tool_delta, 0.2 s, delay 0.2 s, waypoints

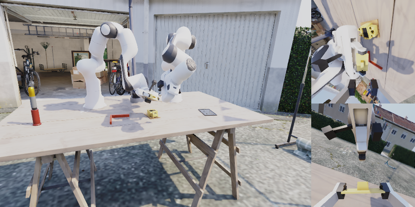R -7 281 1132, 41 -4 -91, -86 -36 -36, 60. L 34 235 1088, -53 64 55, 3 67 -75, 26. Camera 448, 1 28 96, 100 -2 0

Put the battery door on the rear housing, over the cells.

R500501502500499501490 L500500500499500501500
